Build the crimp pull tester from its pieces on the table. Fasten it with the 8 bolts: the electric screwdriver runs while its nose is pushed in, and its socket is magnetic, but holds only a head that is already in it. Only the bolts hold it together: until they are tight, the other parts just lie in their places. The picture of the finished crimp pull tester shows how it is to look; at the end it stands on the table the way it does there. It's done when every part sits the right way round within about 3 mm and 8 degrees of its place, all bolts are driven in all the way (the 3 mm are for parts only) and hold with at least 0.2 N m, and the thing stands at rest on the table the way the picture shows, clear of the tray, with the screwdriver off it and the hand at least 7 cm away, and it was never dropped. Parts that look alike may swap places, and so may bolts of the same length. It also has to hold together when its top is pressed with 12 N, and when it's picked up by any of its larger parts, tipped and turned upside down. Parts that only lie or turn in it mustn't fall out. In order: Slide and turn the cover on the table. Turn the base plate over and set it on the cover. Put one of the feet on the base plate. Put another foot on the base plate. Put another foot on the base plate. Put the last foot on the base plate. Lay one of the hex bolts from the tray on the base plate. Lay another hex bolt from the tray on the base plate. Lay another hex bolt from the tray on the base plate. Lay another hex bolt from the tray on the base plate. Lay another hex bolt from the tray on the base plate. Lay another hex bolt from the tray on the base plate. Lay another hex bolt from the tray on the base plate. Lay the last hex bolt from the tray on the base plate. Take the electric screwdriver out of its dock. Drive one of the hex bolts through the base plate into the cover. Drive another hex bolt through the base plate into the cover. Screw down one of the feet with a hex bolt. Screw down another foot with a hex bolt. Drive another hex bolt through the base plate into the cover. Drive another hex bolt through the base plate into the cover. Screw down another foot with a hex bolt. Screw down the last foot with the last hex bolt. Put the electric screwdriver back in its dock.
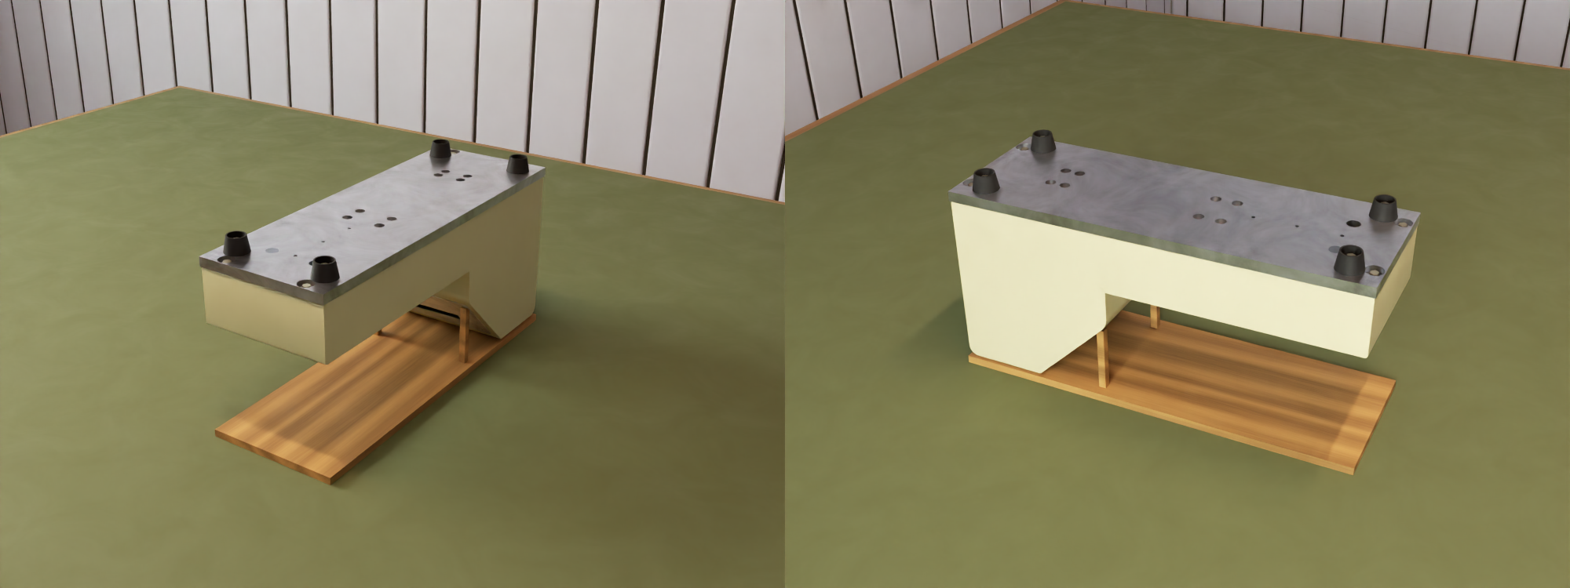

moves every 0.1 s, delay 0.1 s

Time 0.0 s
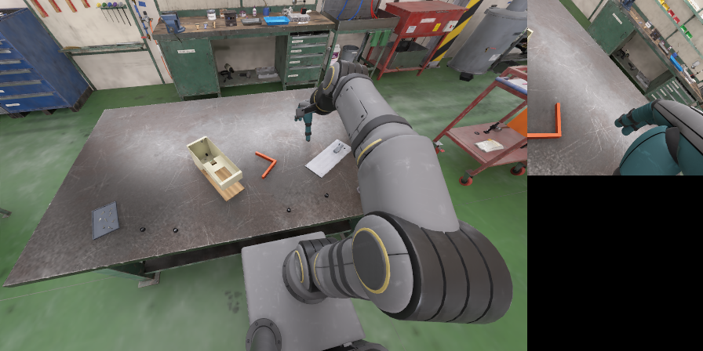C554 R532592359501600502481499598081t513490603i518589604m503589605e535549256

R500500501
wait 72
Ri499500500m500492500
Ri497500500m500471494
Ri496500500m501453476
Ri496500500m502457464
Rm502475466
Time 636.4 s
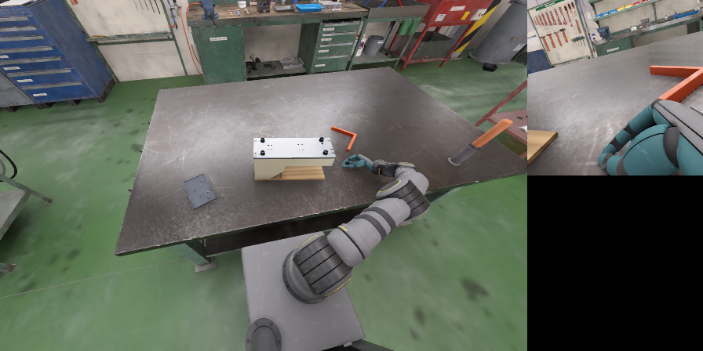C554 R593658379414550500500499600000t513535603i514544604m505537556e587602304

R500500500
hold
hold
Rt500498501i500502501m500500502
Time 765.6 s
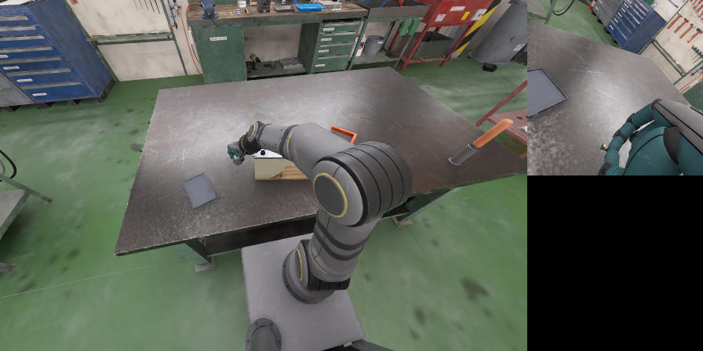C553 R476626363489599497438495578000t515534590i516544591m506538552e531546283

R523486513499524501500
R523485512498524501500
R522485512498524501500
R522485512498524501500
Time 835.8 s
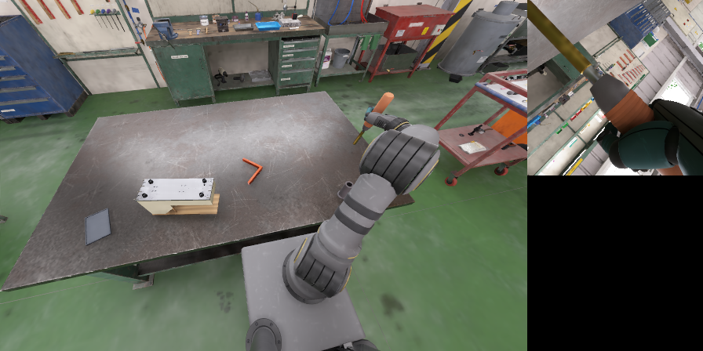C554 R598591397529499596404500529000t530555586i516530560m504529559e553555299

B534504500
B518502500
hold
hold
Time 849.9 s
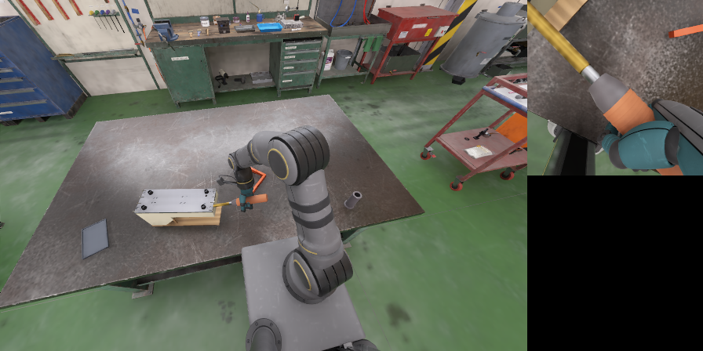C553 R486656320508548413519585549000t530555585i517530560m505529559e515557304

hold
R501499500
Rt498504498
hold
hold
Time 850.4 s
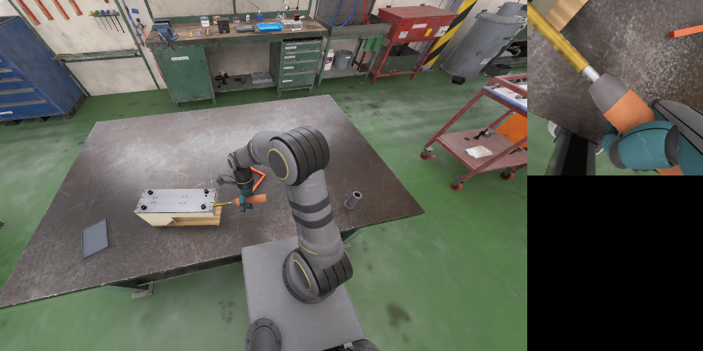C553 R486655320508548413519585549000t530555586i517530560m505529559e515557304

hold
hold
hold
R500499501
R499499501
hold
R501499500
hold
R501499501
R501499501
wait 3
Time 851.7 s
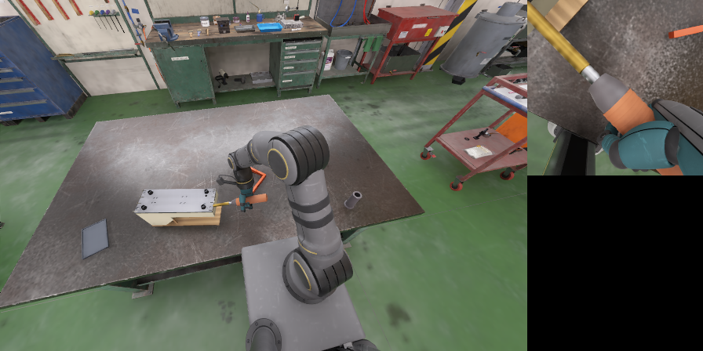C553 R486655320508548413519585549000t530555586i517530560m505529559e515557305

R503497501t499504497i501508486
R506495501
R506493497
R504494492
R502496487
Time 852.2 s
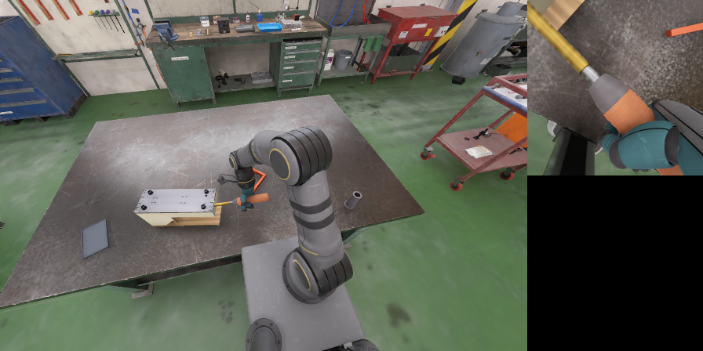C553 R487654320508548413518585549000t530555585i516530560m505529559e516556304

R501498484
R501499487
hold
Rt498504498m499510488
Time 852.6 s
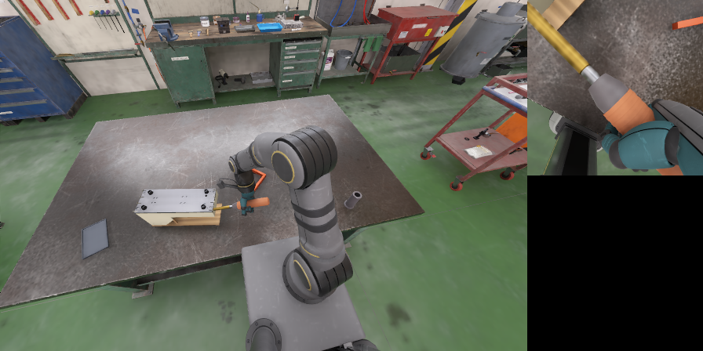C553 R487654315508548413518585549000t530555585i516530560m505529559e517554301

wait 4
Rm501510488
Ri502508485
Rt499503498
hold
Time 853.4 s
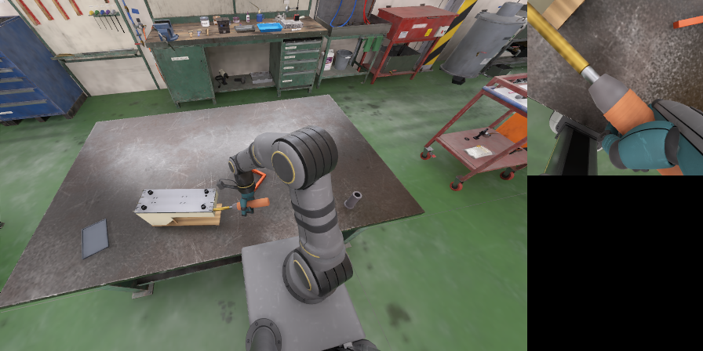C553 R487654315508548413519585549000t530555585i516530560m505529559e517554301

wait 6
R499500501t498504498
hold
R498500500
R499500500
R499500500
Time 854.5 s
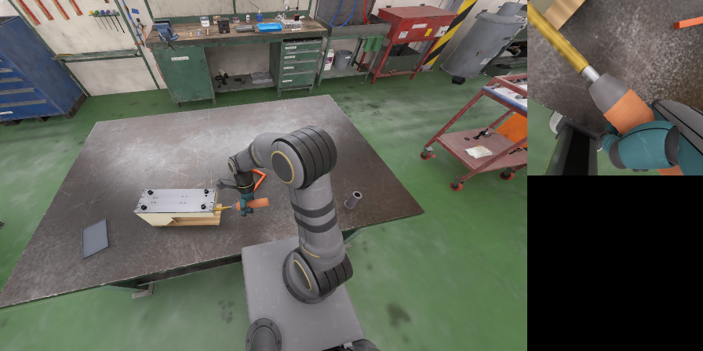C553 R487654315508548413519585549000t530555586i517530560m505529559e517554301

R500501501
hold
R501501501
R500501501
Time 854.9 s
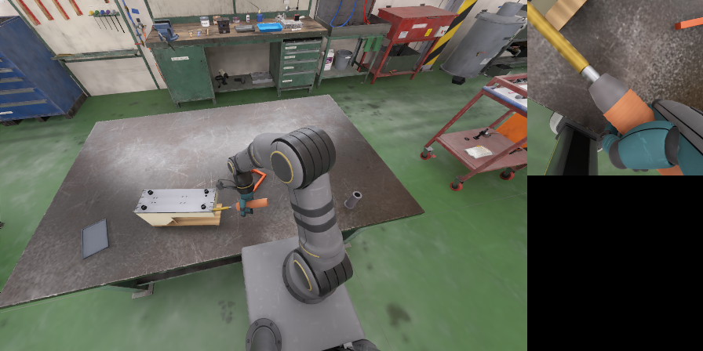C553 R486655315508548413519585549000t530555586i517530560m505529559e516555301

hold
hold
R500499500m499510487
hold
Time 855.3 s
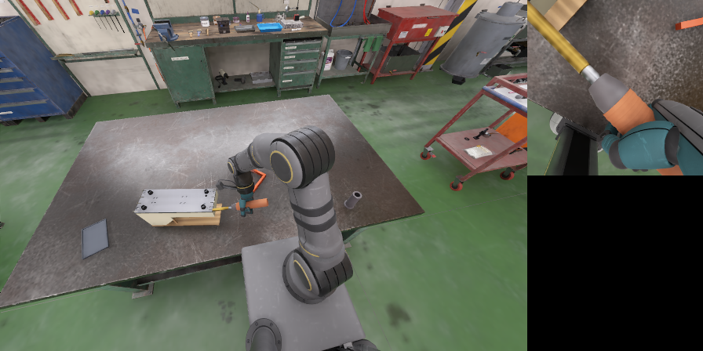C553 R486655315508548413518585549000t530555586i517530560m505529559e516555302

hold
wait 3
R501501501500500501500m501510488
R501506501500500505500
R501511501500500510500
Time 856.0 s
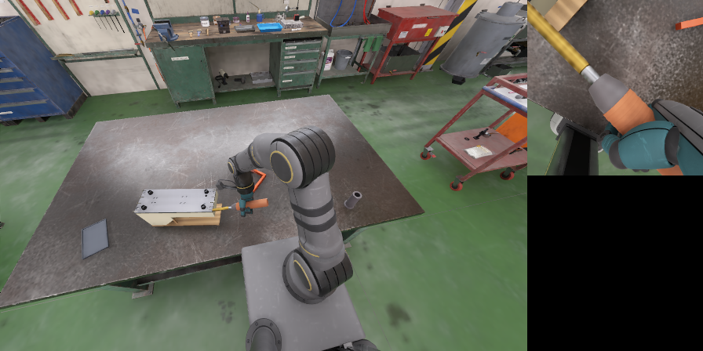C553 R486655315507548413518585549000t530555586i516530560m504529559e516555301

R501516500501500514500
R500517500501500515500
R500518500501500515500
R500515501501500514500
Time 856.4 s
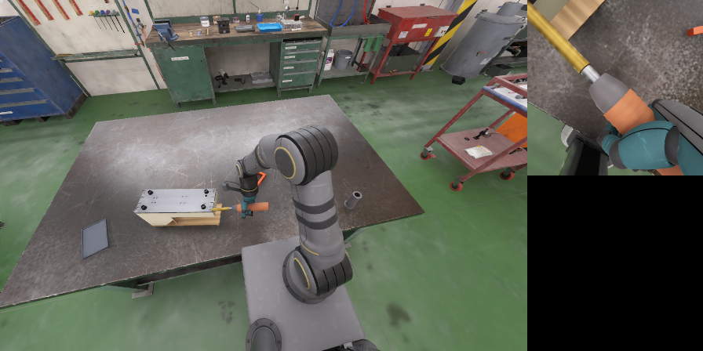C553 R486661315499549413503587549000t530555586i517530560m505529559e519556304

R500510501
R500505501
hold
hold
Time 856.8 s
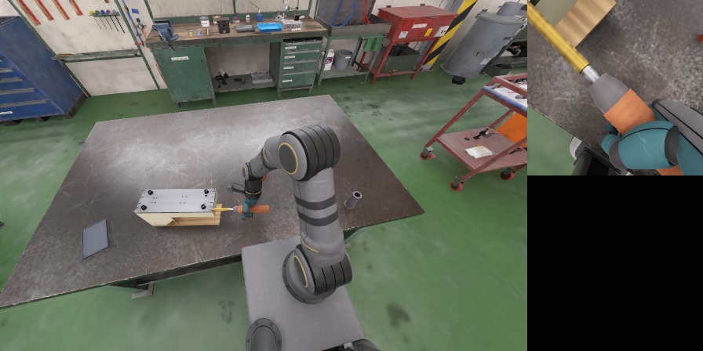C553 R486664315495549413496587549000t530555586i517530560m505529559e520557306

hold
R500499500500500500500
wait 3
Rm499510487
R500497500495500500500
R500495499487500500500
R500493499479500500500
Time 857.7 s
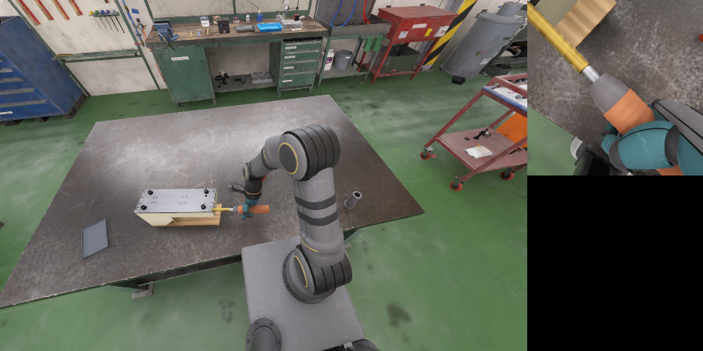C553 R485664315495548412496588548000t530555586i516530560m504529559e520557307

R500492498476500500500
R500491499474501500500
R500491499474501500500m501510488
R500491500474501500500
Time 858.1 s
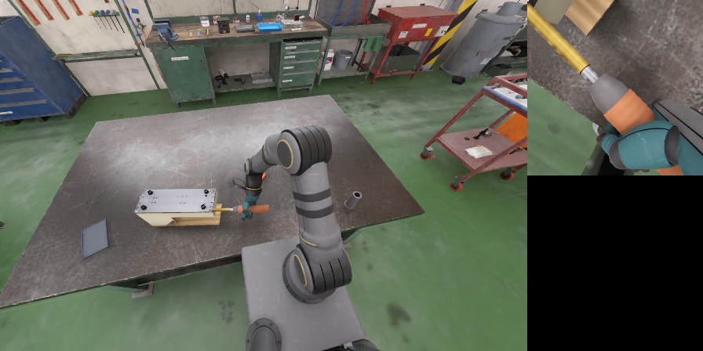C553 R485661314494525403497597525000t530555586i516530560m504529559e520563314

R500491500474500500500
R500491501474500500500
R500491501475500500500
R500493501480501500500t499504497
